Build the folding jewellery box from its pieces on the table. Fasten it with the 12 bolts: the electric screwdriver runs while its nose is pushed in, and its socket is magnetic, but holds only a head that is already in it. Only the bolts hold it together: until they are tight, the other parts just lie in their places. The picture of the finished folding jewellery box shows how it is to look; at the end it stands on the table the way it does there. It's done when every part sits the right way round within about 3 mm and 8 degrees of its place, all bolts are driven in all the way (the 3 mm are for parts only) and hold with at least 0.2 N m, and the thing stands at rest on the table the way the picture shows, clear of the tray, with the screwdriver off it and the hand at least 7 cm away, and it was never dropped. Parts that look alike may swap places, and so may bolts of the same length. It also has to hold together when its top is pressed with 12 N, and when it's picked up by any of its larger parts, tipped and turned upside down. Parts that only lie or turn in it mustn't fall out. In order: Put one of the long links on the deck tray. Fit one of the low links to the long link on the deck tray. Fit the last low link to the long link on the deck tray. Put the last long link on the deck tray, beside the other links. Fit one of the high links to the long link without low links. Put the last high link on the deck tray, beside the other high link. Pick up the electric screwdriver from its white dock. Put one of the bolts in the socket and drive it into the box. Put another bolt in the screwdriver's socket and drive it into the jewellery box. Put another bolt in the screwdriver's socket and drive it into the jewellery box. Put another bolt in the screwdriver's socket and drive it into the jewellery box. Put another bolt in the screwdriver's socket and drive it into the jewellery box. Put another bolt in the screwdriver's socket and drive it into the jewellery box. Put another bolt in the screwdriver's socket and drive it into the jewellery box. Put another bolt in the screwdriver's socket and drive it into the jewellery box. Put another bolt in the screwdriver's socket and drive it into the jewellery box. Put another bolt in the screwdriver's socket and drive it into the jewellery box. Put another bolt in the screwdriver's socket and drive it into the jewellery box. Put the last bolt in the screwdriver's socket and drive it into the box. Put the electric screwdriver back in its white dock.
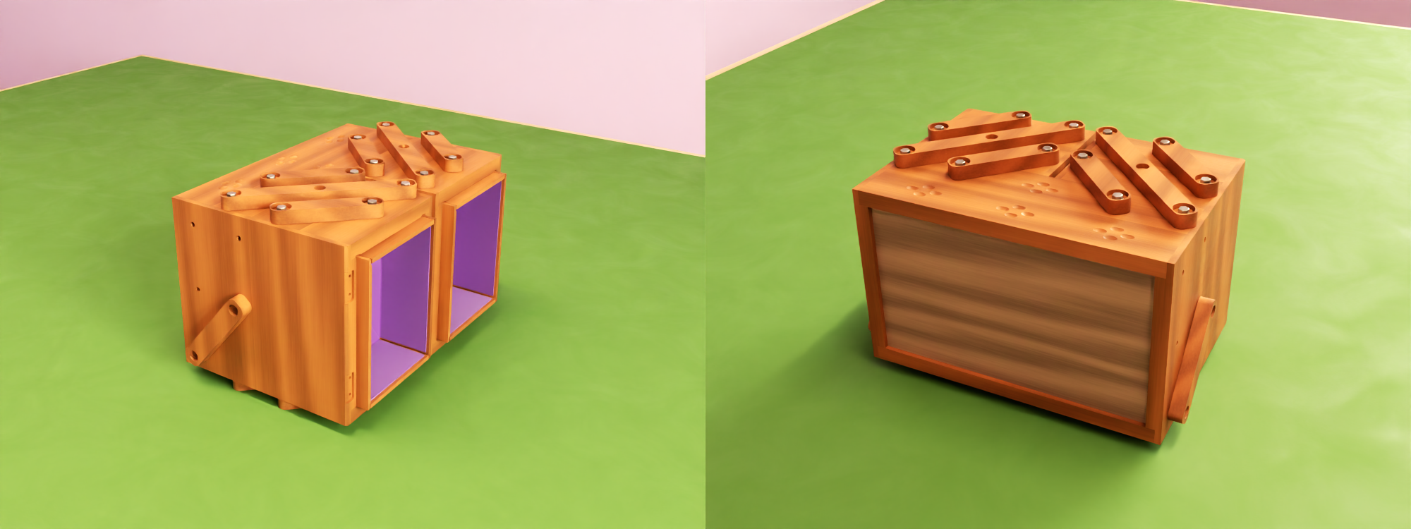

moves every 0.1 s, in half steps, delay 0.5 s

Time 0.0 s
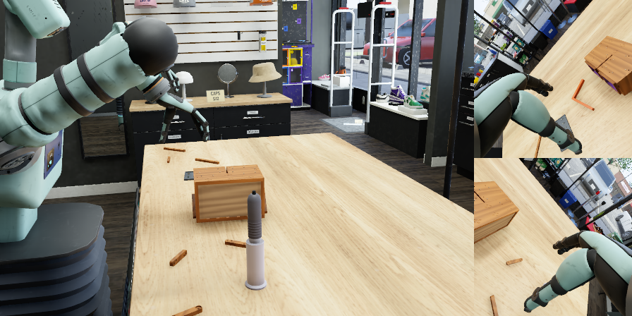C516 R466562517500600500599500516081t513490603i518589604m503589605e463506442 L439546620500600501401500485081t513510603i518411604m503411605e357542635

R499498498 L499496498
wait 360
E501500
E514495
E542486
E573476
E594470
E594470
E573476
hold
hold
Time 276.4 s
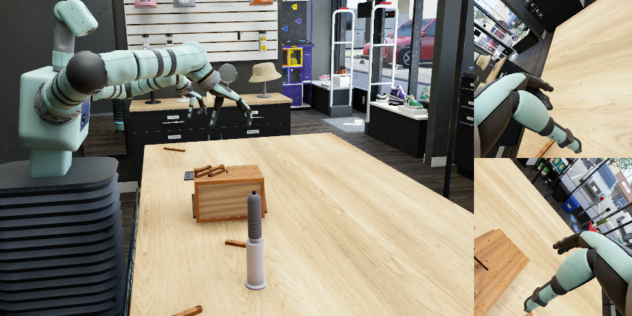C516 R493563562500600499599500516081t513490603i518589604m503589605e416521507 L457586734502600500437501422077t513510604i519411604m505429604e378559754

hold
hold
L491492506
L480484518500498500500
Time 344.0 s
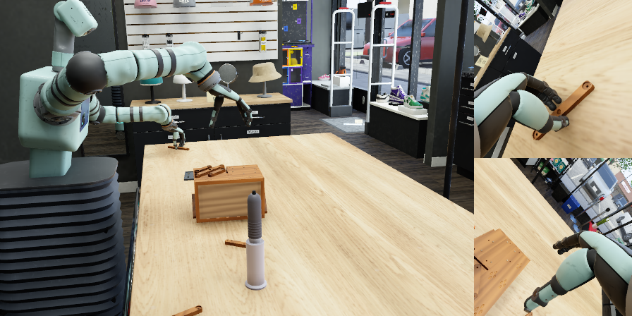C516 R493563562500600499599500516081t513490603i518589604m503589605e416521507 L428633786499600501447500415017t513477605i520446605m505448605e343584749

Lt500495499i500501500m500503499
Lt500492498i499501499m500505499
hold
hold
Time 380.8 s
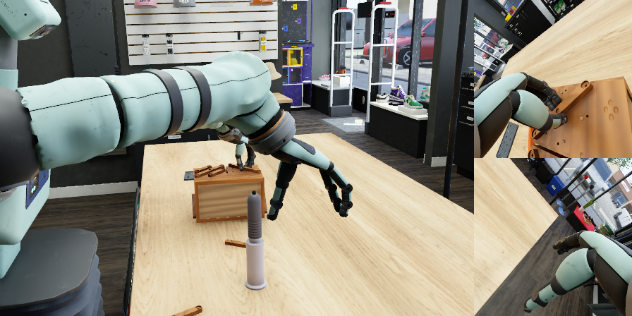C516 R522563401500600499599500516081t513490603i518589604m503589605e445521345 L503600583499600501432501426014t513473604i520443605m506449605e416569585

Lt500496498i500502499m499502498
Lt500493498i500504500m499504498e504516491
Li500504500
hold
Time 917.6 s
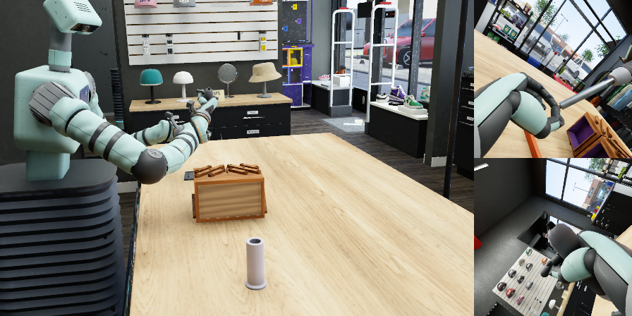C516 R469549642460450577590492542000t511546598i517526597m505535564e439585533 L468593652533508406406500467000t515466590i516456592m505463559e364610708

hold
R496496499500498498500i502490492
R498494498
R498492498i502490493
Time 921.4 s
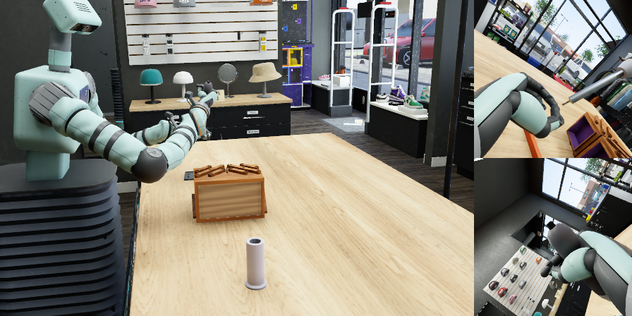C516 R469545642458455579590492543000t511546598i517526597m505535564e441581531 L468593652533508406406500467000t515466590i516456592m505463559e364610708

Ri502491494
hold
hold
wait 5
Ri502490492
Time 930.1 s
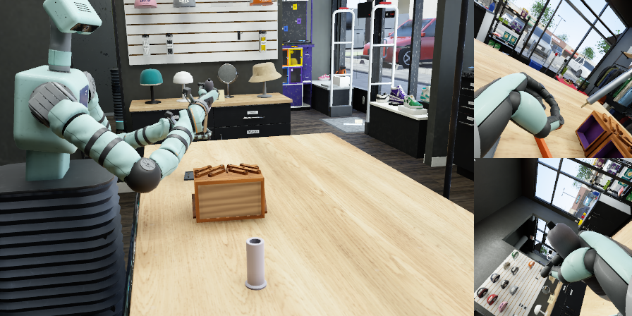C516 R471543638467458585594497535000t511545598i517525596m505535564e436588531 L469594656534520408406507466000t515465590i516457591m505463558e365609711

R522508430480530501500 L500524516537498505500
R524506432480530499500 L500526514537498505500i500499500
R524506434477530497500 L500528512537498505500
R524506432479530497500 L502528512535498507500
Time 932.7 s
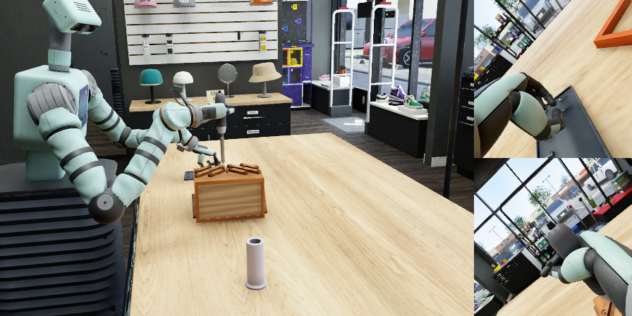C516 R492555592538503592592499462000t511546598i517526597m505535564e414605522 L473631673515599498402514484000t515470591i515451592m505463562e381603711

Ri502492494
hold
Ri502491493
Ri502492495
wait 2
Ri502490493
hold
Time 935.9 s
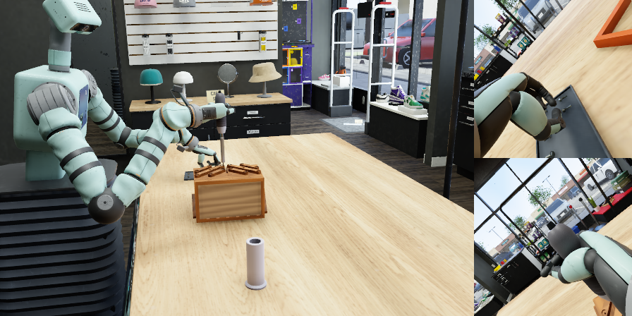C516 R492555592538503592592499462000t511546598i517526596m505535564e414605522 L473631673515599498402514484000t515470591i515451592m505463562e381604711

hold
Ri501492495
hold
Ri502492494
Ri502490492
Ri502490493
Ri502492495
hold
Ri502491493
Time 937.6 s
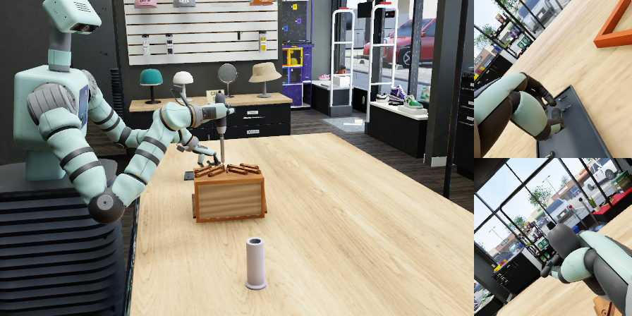C516 R492555592538503592592499462000t511546598i517526596m505535564e414605522 L473631673515599498402514484000t515470591i515451592m505463562e381604711

Ri502490492
hold
Ri502491493
Ri502492494
Ri502492495
Rt509513493
hold
Ri502491493
hold
R496498501
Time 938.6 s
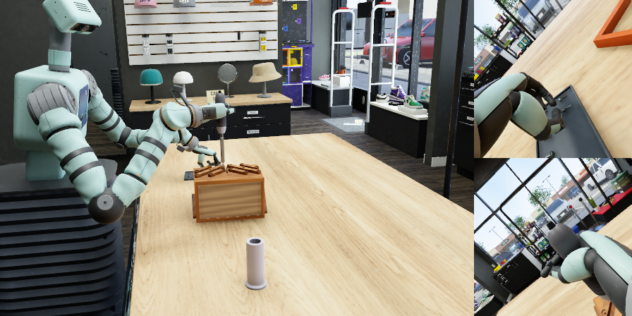C516 R492555592538503592592499462000t511546598i517525596m505535564e414605522 L473631673515599498402514484000t515470591i515451592m505463562e381604711

R496502503i502492495
R496506503
R496506503500500502500
R496504503i502491493
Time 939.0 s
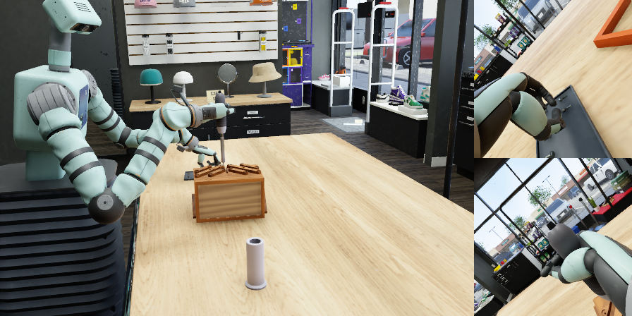C516 R492555592538503592592499462000t511546598i517526596m505535564e414605522 L473631673515599498402514484000t515470591i515451592m505463562e381604711

R496502501
R496502501
R496502501i502492495
R496502499
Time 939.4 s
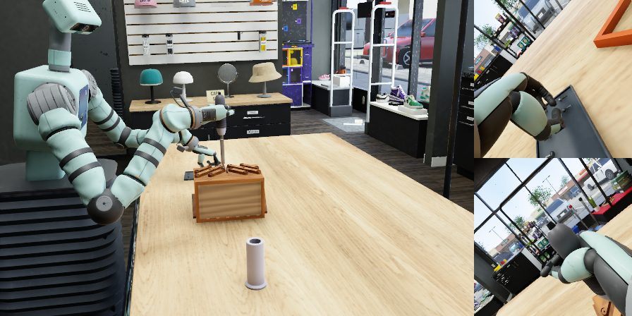C516 R492557593538502592592499462000t511546598i517527597m505535564e413606523 L473631673515599498402514484000t515470591i515451592m505463562e381604711

hold
R500500500i502491493
hold
hold
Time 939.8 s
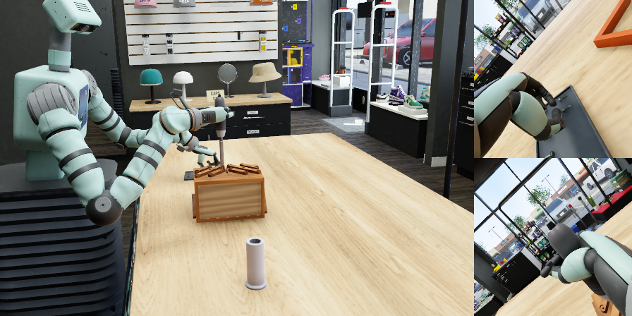C516 R491558593538502592592499462000t511546598i517526596m505535564e412606523 L473631673515599498402514484000t515470591i515451592m505463562e381603711

Ri502492495
hold
hold
Ri502491493
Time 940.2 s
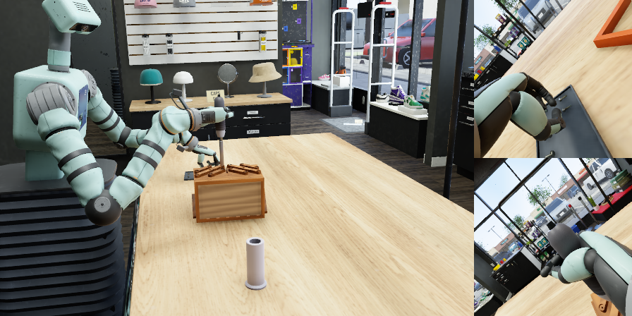C516 R491558593538503592592499462000t511546598i517526596m505535564e412606523 L473631673515599498402514484000t515470591i515451592m505463562e381603711

hold
hold
Ri502492495
Rt510513493
hold
Ri502491493
hold
hold
Ri502492495
hold
hold
Ri502491493
hold
hold
Ri502492495
hold
hold
Ri502491493
hold
hold
Ri502492495
hold
hold
Ri502491493
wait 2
R498498498i502492495
R498496498
hold
Ri502491493
hold
R498496500
Ri502492495
R500498500
R500496500
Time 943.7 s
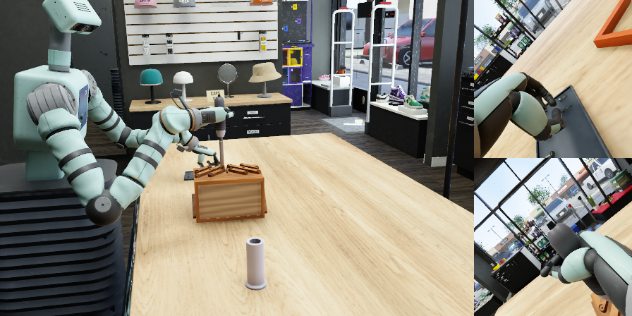C516 R491558593538503592592499462000t511546598i518525596m505535564e412606523 L473631673515599498402514484000t515470591i515451592m505463562e381604711

Ri502491493
R500496502
hold
R498498500i502492495
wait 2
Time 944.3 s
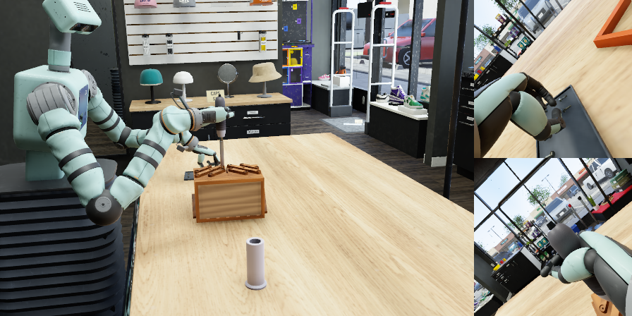C516 R492558593538503592592500462000t511546598i517526597m505535564e412606523 L473631673515599498402514484000t515470591i515451592m505463562e381604711

R496496503i502491493
R494498503
hold
Ri502492495
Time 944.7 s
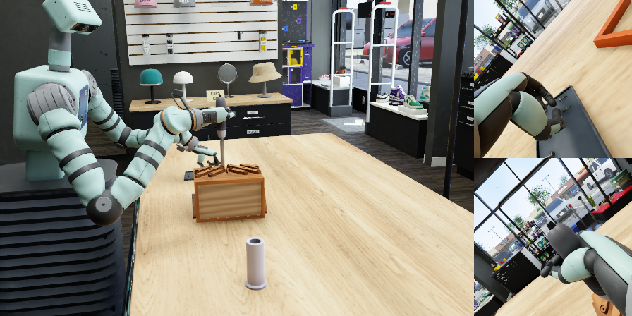C516 R492558593538503592592499462000t511546598i517526597m505535564e412606524 L473631673515599498402514484000t515470591i515451592m505463562e381604711

R496496499
R497498496
Ri502491493
R499498496
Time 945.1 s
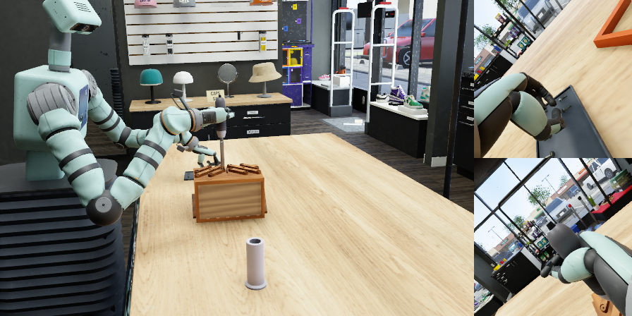C516 R492558594538503592592499462000t511546598i518525596m505535564e412606524 L473631673515599498402514484000t515470591i515451592m505463562e381604711

hold
Ri502492495
R496498503
hold
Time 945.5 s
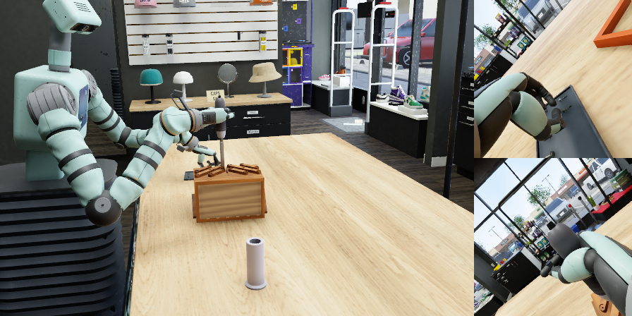C516 R491559593538502592592499462000t511546598i517526597m505535564e411607523 L473631673515599498402514484000t515470591i515451592m505463562e381604711

R496496501i502491493
hold
hold
Ri502492495e481542588
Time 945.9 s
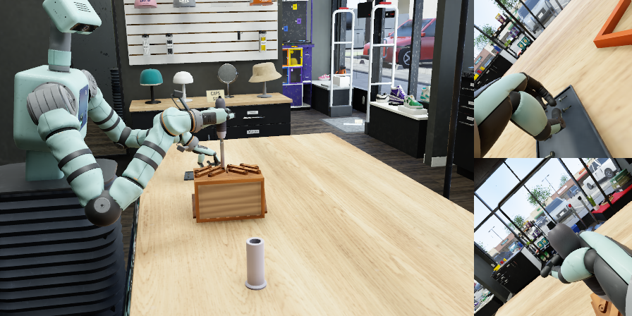C516 R492559593538502592592500462000t511546598i517526597m505535564e411607523 L473631673515599498402514484000t515470591i515451592m505463562e381604711

hold
hold
Ri502491493
L498496498502500500500
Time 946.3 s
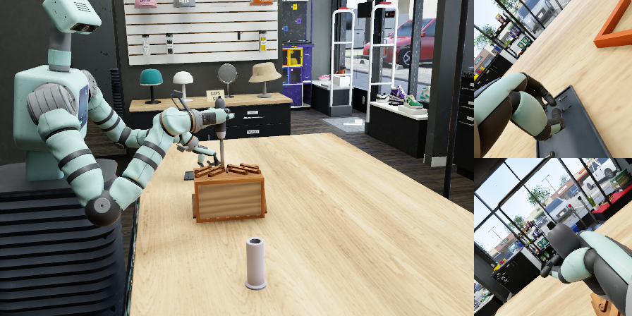C516 R491559593538502592592499462000t511546598i518525596m505535564e411607523 L473631673515599498402514484000t515470591i515451592m505463562e381604711

hold
Ri502492495
hold
hold
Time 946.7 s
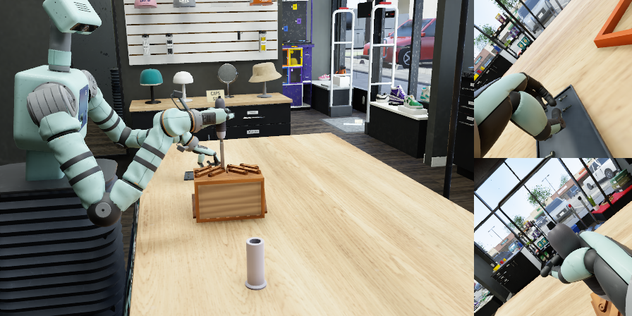C516 R491559593538503592592499462000t511546598i517526597m505535564e409612534 L473631673515599498402514484000t515470591i515451592m505463562e381604711

Ri502491493
hold
hold
Ri502492495
hold
hold
Ri502491493
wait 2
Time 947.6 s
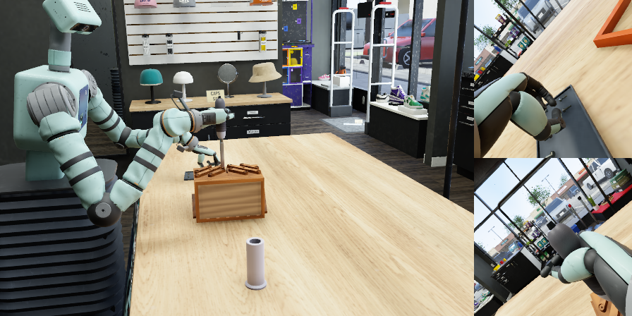C516 R491559593539502592592500461000t511546598i518525596m505535564e409612535 L473631673515599498402514484000t515470591i515451592m505463562e381604711

Ri502492495
hold
hold
Ri502491493
hold
hold
Ri502492495
hold
hold
Ri502491493
hold
hold
Ri501492495
hold
hold
Ri502490492
hold
Ri502490493
Ri502492494
hold
hold
Ri502492495
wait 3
Ri502491493
hold
hold
Ri502492495
R498498500
R498500500
R498502500i502491493
R498504498
R498504498
R498504500i502492495
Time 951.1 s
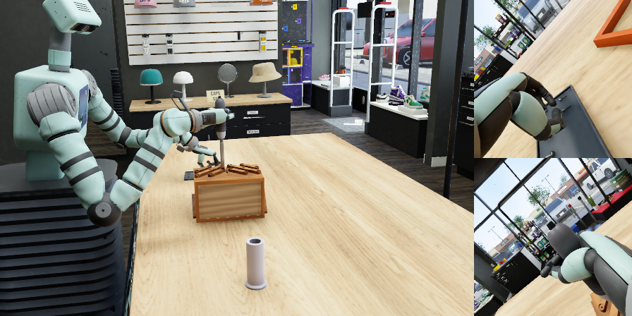C516 R491559593539502592592499461000t511546598i517526596m505535564e409612535 L473631673515599498402515484000t515470591i515451592m505463562e381604711

R500504500i501493495
hold
R500502498i502491494
R498502498
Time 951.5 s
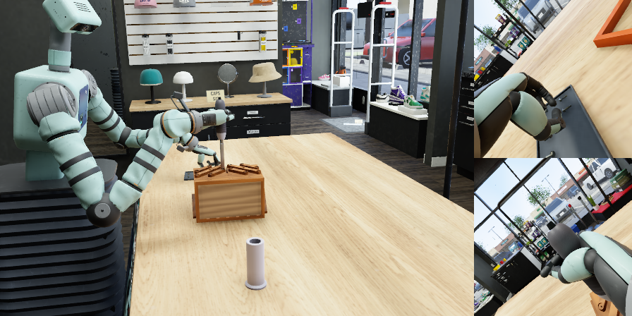C516 R491560593538503592592499462000t511546598i518525596m505535564e408612534 L473631673515599498402515484000t515470591i515451592m505463562e381604711

R498504498
Ri502491493
hold
hold
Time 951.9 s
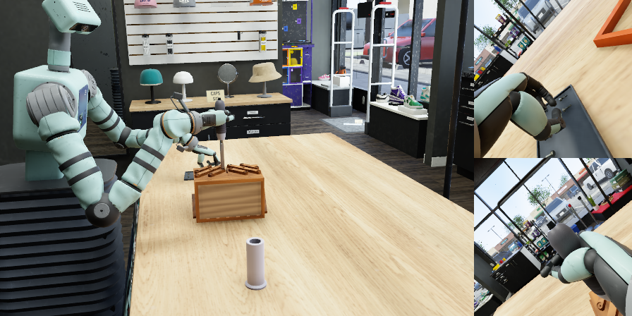C516 R491560593538503592592499462000t511546598i517526596m505535564e408612534 L473631673515599498402515484000t515470591i515451592m505463562e382604711

Ri502492495
hold
R500504498
Ri502491493
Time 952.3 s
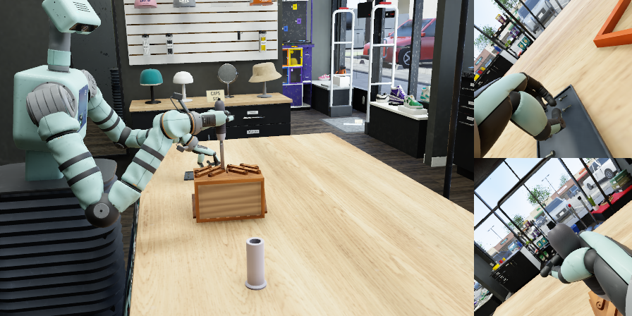C516 R491561593538503592592499462000t511546598i517526596m505535564e408612534 L473631673515599498402515484000t515470591i515451592m505463562e382604711

hold
hold
Ri502492495
hold
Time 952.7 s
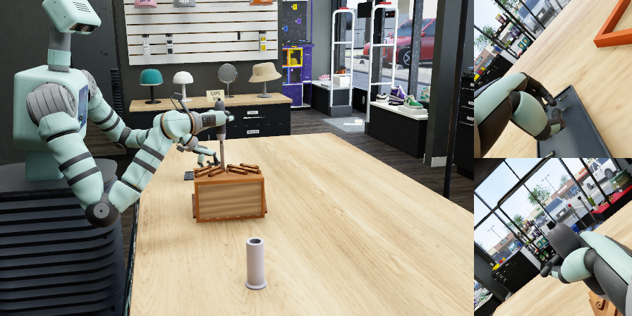C516 R491561593538503592592499462000t511546598i517526597m505535564e408612534 L473631673515599498402515484000t515470591i515451592m505463562e382604711

R498504498
Ri502491493
hold
hold
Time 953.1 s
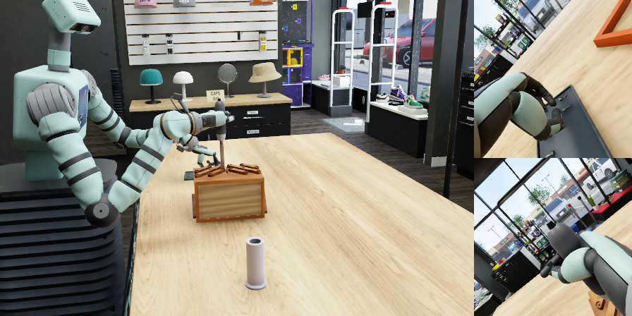C516 R491561593538503592592499462000t511546598i518525596m505535564e407612534 L473631673515599498402515484000t515470591i515451592m505463562e382604711

Ri502492495
R500504498i501493495
hold
Ri502491494
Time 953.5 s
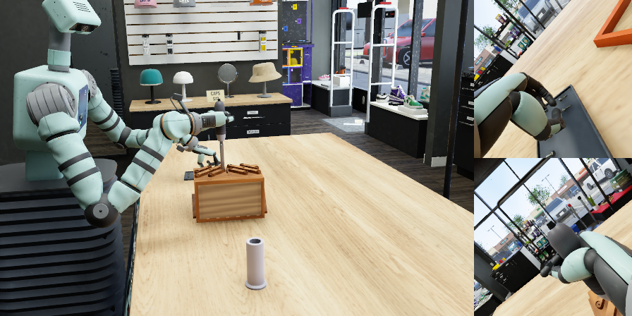C516 R491561593538503592592499462000t511546598i517526596m505535564e407612534 L473631673515599498402515484000t515470591i515451592m505463562e382604711

hold
R500504500
Ri502491493
hold
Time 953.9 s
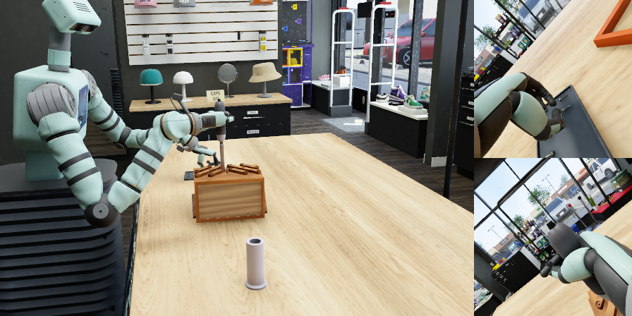C516 R491561593538503592592499462000t511546598i517526596m505535564e407613534 L473631673515599498402515484000t515470591i515451592m505463562e382604711

hold
R500504498i502492495
hold
hold
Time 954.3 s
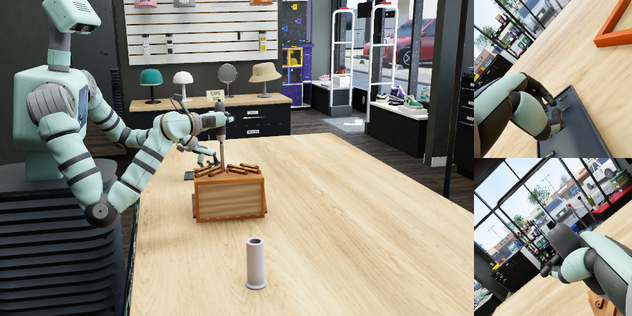C516 R491562593538503592592499462000t511546598i517526597m505535564e407613534 L473631673515599498402515484000t515470591i515451592m505463562e382604711

Ri502491493
hold
R500504498
Ri502492495
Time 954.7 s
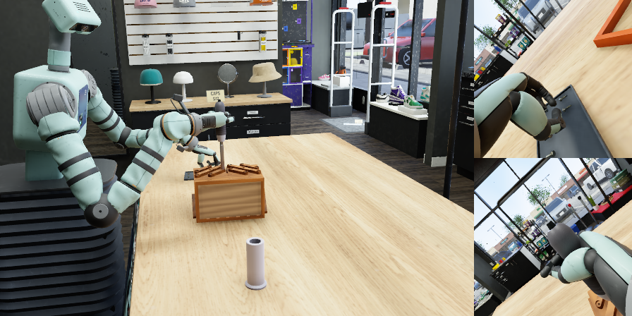C516 R491562593538504592592499462000t511546598i517526596m505535564e407613534 L473631673515599498402515484000t515470591i515451592m505463562e382604711

hold
hold
Ri502491493
hold
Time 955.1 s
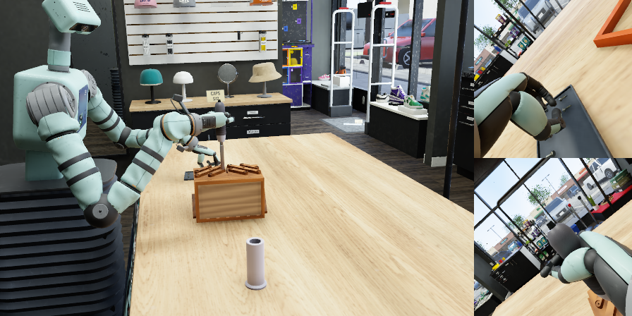C516 R491562593538504592592499462000t511546598i518525596m505535564e407613534 L473631673515599498402515484000t515470591i515451592m505463562e382604711

hold
R500504498i502492495
hold
hold
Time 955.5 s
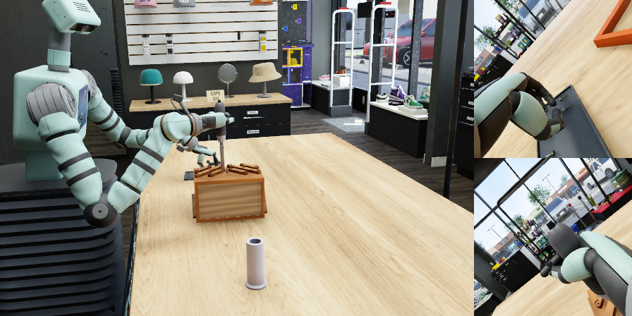C516 R491562593538504592592499462000t511546598i517527597m505535564e407613534 L473631673515599498402515484000t515470591i515451592m505463562e382604711

Ri502491493
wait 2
Ri501492495
Ri501493495
Re480524572
Ri502491493
Ri502492494
Ri502492495
hold
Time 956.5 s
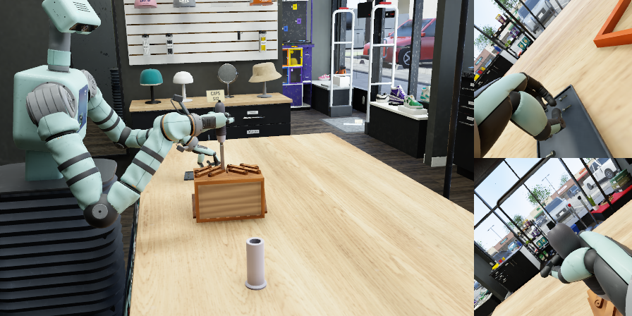C516 R491562593538504592592499462000t511546598i517526596m505535564e407613534 L473631673515599498402515484000t515470591i515451592m505463562e382604711

hold
hold
hold
hold
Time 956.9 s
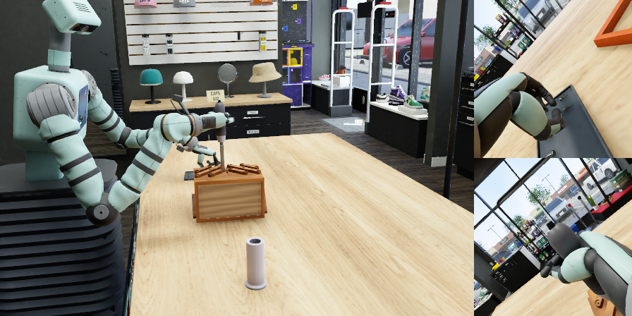C516 R491562594538504592592499462000t511546598i517525595m505535564e405615543 L473631673515599498402515484000t515470591i515451592m505463562e382604711

hold
hold
hold
hold
hold
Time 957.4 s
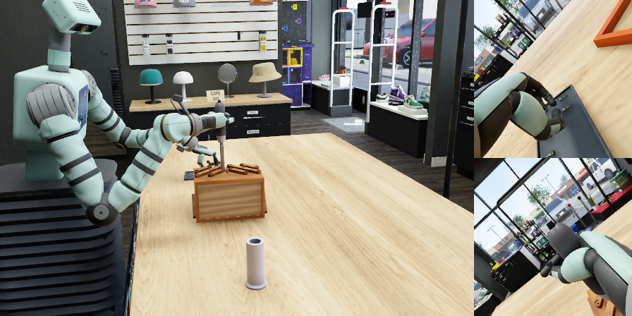C516 R491562593538504592592499462000t511546598i517526597m505535564e405615543 L473631673515599498402515484000t515470591i515451592m505463562e382604711

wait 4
Ri502491493
hold
hold
Ri502492495
Ri501493495
hold
Ri502491494
hold
hold
hold
Ri502491493
hold
hold
Ri502492495
hold
hold
Ri502491493
hold
hold
Ri502492495
Ri501493495
hold
Ri502491494
Ri502492495
hold
